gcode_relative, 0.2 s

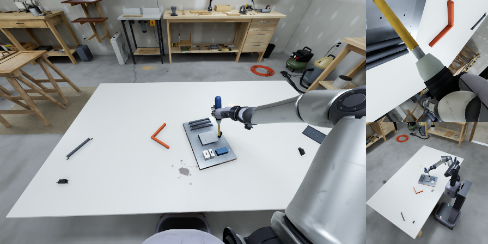R 605 -184 949, 93 -1 -37, -11 95 -30, 0, tips 14 56 98, 18 60 104, 4 31 102, -10 43 100. Base. Head 0 50. Camera 129 -2 1406, 65 0 -76, 0 -100 0

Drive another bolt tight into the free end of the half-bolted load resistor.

G91 G1 X22.6 Y-2.0 Z6.1 A2.0 B-3.7 C-0.6 S0.0
